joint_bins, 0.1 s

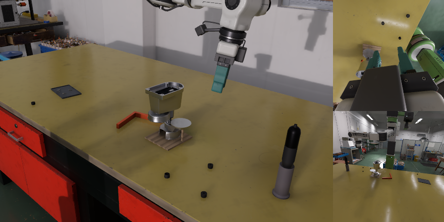R joints 3 74 91 95 -82 -95 -32, 586 -353 1040, -12 11 -99, -91 -42 7, 46. Torso joints 562. Base. Camera -126 -796 1346, 67 60 -43, 67 -74 2

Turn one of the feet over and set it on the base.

117 126 130 140 127 124 122 124 128 128 128 128
